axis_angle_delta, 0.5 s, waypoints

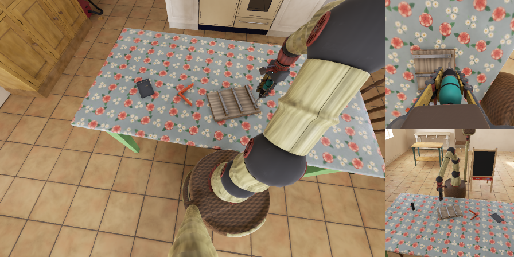R 398 -356 959, 0 1 -100, -100 7 1, 34. Base. Camera 32 169 1623, 38 -13 -91, -31 -95 0

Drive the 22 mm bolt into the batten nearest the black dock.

position: -0.4 -3.5 -1.2; rotation: -0.33 -0.08 -0.94 1.3; gripper: 0.0
base: 0.0 0.0 0.0
